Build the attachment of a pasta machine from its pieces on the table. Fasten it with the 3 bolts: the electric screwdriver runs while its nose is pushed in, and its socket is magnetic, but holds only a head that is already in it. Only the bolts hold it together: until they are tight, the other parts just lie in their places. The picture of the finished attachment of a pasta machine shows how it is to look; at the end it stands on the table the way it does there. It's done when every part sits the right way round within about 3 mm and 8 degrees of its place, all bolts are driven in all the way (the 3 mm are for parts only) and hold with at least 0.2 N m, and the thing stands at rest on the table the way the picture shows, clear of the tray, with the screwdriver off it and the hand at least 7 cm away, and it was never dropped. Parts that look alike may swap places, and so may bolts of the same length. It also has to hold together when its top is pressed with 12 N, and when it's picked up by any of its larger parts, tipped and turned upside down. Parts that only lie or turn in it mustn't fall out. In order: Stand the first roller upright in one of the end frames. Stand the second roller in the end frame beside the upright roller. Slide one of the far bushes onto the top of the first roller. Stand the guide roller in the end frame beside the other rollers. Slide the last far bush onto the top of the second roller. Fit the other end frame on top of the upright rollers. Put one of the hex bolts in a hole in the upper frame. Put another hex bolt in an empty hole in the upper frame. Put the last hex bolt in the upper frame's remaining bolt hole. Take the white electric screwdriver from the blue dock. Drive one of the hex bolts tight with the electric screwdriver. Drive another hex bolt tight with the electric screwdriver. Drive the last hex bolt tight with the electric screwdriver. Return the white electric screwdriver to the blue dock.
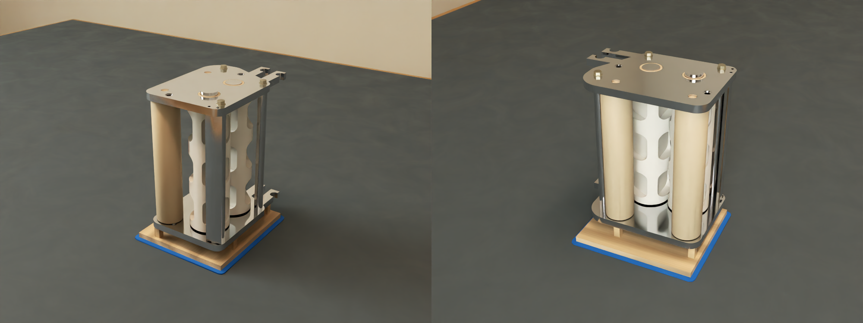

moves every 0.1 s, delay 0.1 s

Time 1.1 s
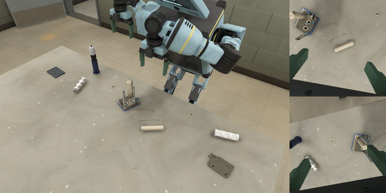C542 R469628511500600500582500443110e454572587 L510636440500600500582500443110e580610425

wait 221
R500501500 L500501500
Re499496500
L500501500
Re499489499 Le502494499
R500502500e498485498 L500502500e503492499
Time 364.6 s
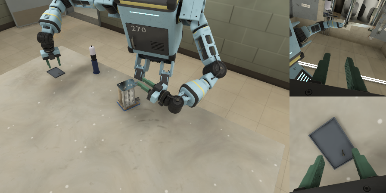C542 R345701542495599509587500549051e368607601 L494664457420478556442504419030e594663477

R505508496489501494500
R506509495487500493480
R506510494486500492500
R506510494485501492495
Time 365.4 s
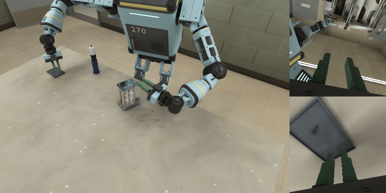C542 R350708538515595471588500548014e369606605 L494664457420478556442503419030e595664477

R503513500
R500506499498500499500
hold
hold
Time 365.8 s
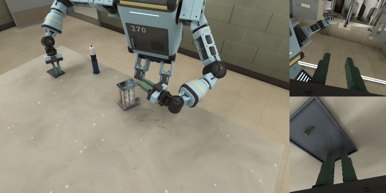C542 R350712537518593467588500547014e369608603 L494664457420478556442504419030e594663477

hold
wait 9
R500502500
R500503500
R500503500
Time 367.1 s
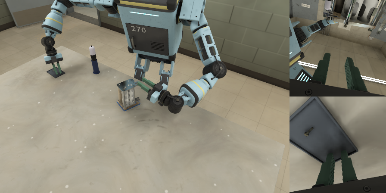C542 R350713537518593467588500547014e369608603 L494664457420478556442504419030e594663477

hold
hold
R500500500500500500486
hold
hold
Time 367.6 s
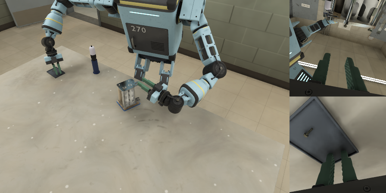C542 R350713537518593467588500547012e369608603 L494664457420478556442504419030e594663477

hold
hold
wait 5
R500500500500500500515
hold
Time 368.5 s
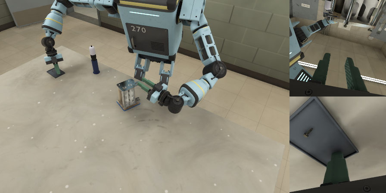C542 R350713537518593467588500547000e369608603 L494664457420478556442504419030e594663477

hold
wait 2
R500498500
R500495500500500500511
R500490500
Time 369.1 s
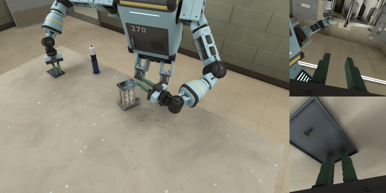C542 R350713537518593467588500547015e369608603 L494664457420478556442504419030e594663477

R500485500501500501527
R499483501504500502500
R498484503507500503525
R496487505511500505500e501498504
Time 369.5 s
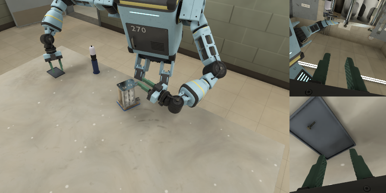C542 R350707537516594469588501547046e370605605 L494664457420478556442504419030e594663477

R495491506514499507524
R493493506516499509500
R494496509517499509500
R493494507516500509500
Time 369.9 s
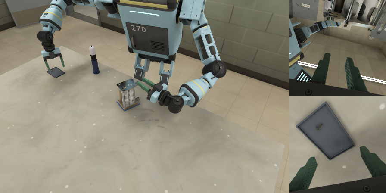C542 R348703540507599488588500548085e370605605 L494664457420478556442504419030e594663478

R494494506514500508500
R496496504511499506500
R497497503508499504500
R498499502504500502500
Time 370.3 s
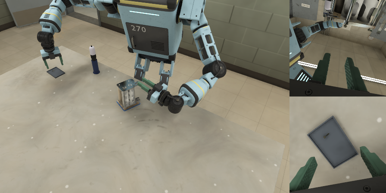C542 R345700542495600508587500549085e368607602 L494664457420478556442504419030e594663478

hold
hold
hold
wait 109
R500500500500499500500
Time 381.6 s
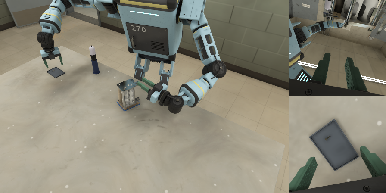C542 R345700543493599512587500549085e368608601 L494664457420478556442504419030e594663478

R500500500500497500500
R500500500500494499500
R499500500500490499500
R498500500500487499500
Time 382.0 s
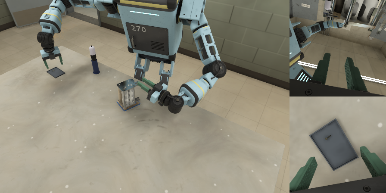C542 R345700543493599511584500555085e368607601 L494664457420478556442504419030e594663478

R498500500499483498500
R497500500499481498500
R497500500499481499500
R498500500499481499500
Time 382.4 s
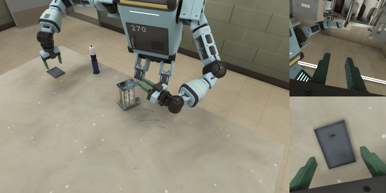C542 R343700543493599508567499574085e368607602 L494664457420478556442504419030e594663478

R498500500499481499500
R498501500499481499500
R497501501500481499500
R497500500500481499500
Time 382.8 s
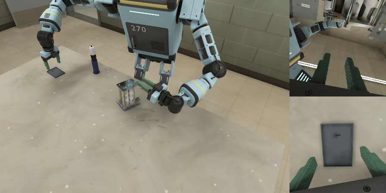C542 R343700543493600505543499590085e369606603 L494664457420478556442504419030e594663478

R497499500499481499500
R497500501499481499500
R497500501499481500500
R498500500499481500500
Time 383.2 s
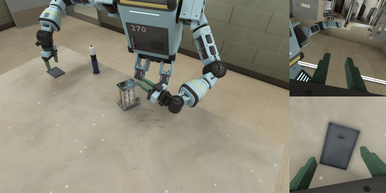C542 R341700543493600502515499599085e369605604 L494664457420478556442504419030e594663478

R498500500499481500500
R497500501499481500500
R496500500499481501500
R497500500499481501500
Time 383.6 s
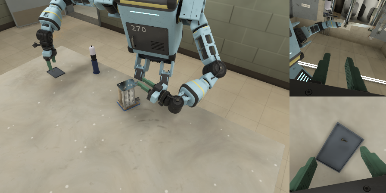C542 R340700544493600498486501599085e369604605 L494664457420478556442504419030e594663478

R497500500500481501500
R497499500500481501500
R498500500499481501500
R498500500499481501500
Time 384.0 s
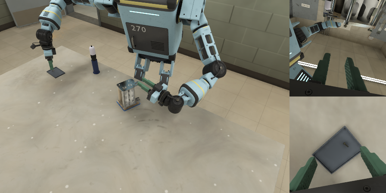C542 R339700543492600495459501591085e370603605 L494664457420478556442504419030e594663478

R497500500499481501500
R497500500499481501500e501502503
R498501500500481502500
R498500500500482502500
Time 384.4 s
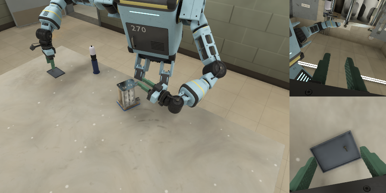C542 R338700544492599492434501575085e370603606 L494664457420478556442504419030e594663478

R498500501499484501500
R499500500499487501500
R499500500500491501500
R500499500500494501500
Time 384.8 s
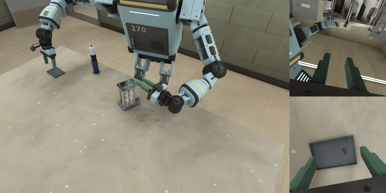C542 R337700544492599489419500559085e370603607 L494664457420478556442504419030e594663477

hold
R500500500
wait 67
R500500500500500500483
R500501500
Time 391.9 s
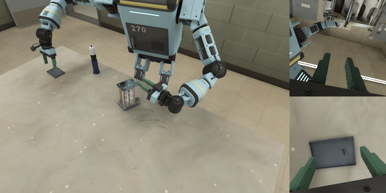C542 R337700544492599489417500556085e370603607 L494664457420478556442504419030e594663477

R500502501501500499468
R499505501502500498500
R498507501502500498480
R498509501503500498500
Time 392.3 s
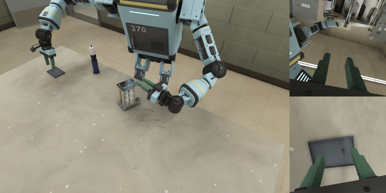C542 R337702544494599491417500556044e370603606 L494664457420478556442504419030e594663477

R498510501503501498480
R498511501504501498500
R497511502504500498494
R497511502503500498500
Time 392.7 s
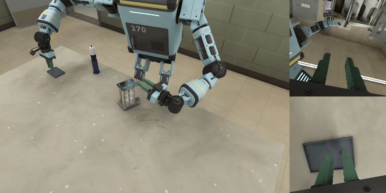C542 R336706544497600496418500557014e369607603 L494664457420478556442504419030e594663477

R498512503503500498500
R499511502502500498500
R499510501502500499500
R499508500
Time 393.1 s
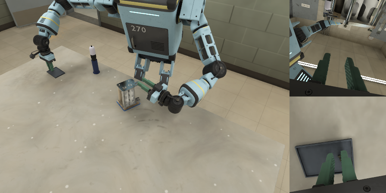C542 R335711545500600499418500557014e368610599 L494664457420478556442504419030e594663478

R499506500
R499503500
hold
hold
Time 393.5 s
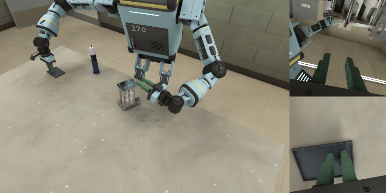C542 R334713545500600500418500557014e367612598 L494664457420478556442504419030e594663477

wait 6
R500501500
R500502501
R501504501500500499500
hold
hold
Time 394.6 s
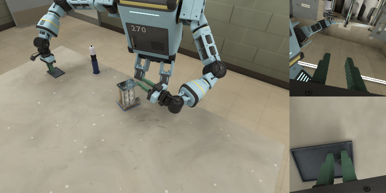C542 R335714546501600500418500557014e367612598 L494664457420478556442504419030e594663477

R500501500
R500501500500500500486
hold
hold
hold
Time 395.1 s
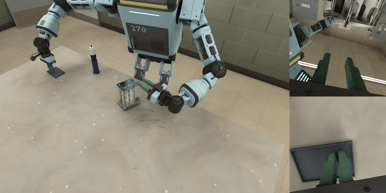C542 R335714546501600500418500557006e367612598 L494664457420478556442504419030e594663477

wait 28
R500500500 L500500500500500500505
R500498500 L501498499499500498500
R500493500 L503496499497500496506
R501485499 L506493498495500493500
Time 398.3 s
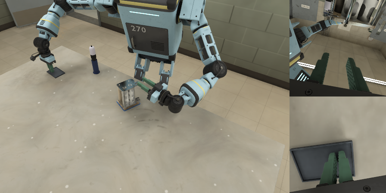C542 R335713546501600500418500557006e367612598 L494663457420480556442504418039e595662477

R503477499499499499500 L508491498493500490503
R506468497499497498500 L510489497491500488500
R508461495499496497500 L512489496490500486504
R510456493498495496500 L514490494489500485500
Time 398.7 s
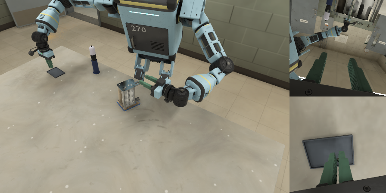C542 R337700544503600499416503554006e369606603 L499659456418503557443503418046e603652473

R512453493498494495500 L515491494489500485503
R515452491498494495500 L515492493489500485500
R517454490498493495500e505494511 L515493493490500485504
R519455489497492495500 L516495493490500485500
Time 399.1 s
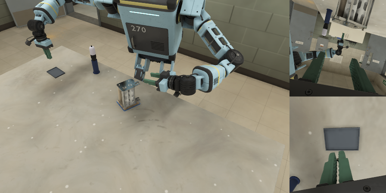C542 R343679541510599496411510545006e371601608 L505655453422530554444503417053e609640470

R520454488496493494500 L517495493489500485503
R521454488496492494500 L517495493489500485500
R522455487496492494500 L517495493489500485503
R524456486496492494500 L517496493490501485500
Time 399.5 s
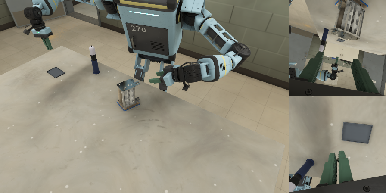C542 R351662536517598492408519535006e372599611 L512653450430552548445502417059e613633469

R526458485496491494500 L518497492490501485500
R527459484495490494500 L518498493489500485500
R528459484494490493500 L517498493489500485500
R528460483494491493500 L517497493489500485500
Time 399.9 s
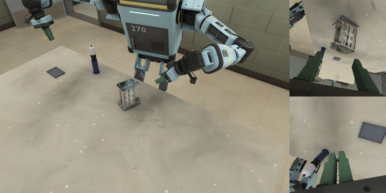C542 R362643530527596488406529521006e372599610 L519652447444573539445502417059e614625467

R529461482494490493500 L517497492489500485504
R532462481493490493500 L518497492489500485500
R535463480492490493500 L518497492490500485500
R536465480491489493500 L518498493490500485497
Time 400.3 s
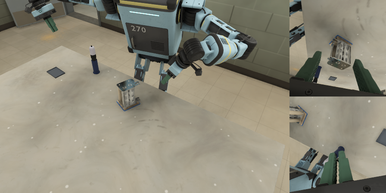C542 R377624521539590483408540501006e368603601 L528651444464590524445501416063e614618466

R537467480491489493500 L517499493489500485500
R537469479490489493500 L517499492489500485500
R538469478489489493500 L516498492490500485500
R539472477489490493500 L514498493491501486500
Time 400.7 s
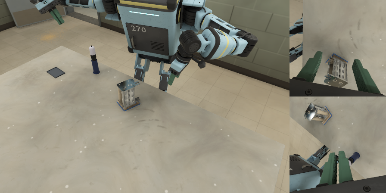C542 R391612513550584479413547482006e366605593 L534650441483598511445500416060e613616464

R540475476488490493500e496502471 L512498495492501488500
R541476475488489493500 L508499496494500492500
R543476475487489494500 L505499498496500495500
R544478475486490494500 L503500499
